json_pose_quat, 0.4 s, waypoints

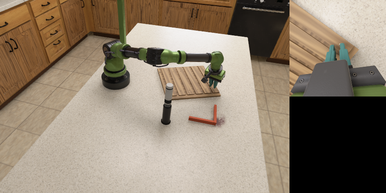R 565 84 48, 12 32 -94, 94 -35 0, 14. Camera 465 -931 772, -22 72 -66, 95 30 1
{"arm": {"position": [0.565, 0.084, 0.048], "rotation": [0.097, -0.808, -0.564, -0.140], "gripper": 0.014}}

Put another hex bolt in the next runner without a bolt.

{"arm": {"position": [0.473, 0.180, 0.076], "rotation": [-0.017, -0.742, -0.670, 0.019]}}
